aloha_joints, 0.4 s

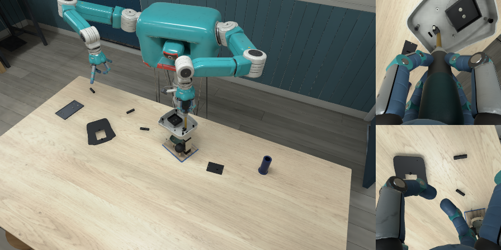R joints 85 92 -77 133 -77 82 148, 327 -330 300, 0 0 -100, 0 100 0, 12, tips 0 -12 111, 96 0 109, 0 13 112, -95 0 109. L joints 86 50 -66 96 -83 97 -46, 469 178 316, -2 0 -100, -34 -94 1, 22, tips 0 20 122, 17 0 123, 0 -16 123, -18 0 123. Torso joints 489. Base. Camera 1230 432 1079, -64 -21 -74, -30 96 -1
[1.497, 0.878, -1.153, 1.674, -1.452, 1.684, -0.807, 0.18, 0.000, 0.020, 0.122, 0.017, 0.000, 0.123, 0.000, -0.016, 0.123, -0.018, 0.000, 0.123, 1.491, 1.612, -1.345, 2.326, -1.336, 1.429, 2.589, 0.09, 0.000, -0.012, 0.111, 0.096, 0.000, 0.109, 0.000, 0.013, 0.112, -0.095, 0.000, 0.109, 0.489, 0.000, 0.000, 0.000]

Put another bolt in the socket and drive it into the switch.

[1.497, 0.879, -1.153, 1.674, -1.452, 1.685, -0.807, 0.06, 0.002, -0.003, 0.109, -0.014, 0.003, 0.101, 0.008, 0.016, 0.099, 0.010, 0.003, 0.105, 1.491, 1.612, -1.345, 2.326, -1.336, 1.429, 2.589, 0.10, 0.000, -0.012, 0.111, 0.096, 0.000, 0.109, 0.000, 0.013, 0.112, -0.096, 0.000, 0.109, 0.489, 0.000, 0.000, 0.000]
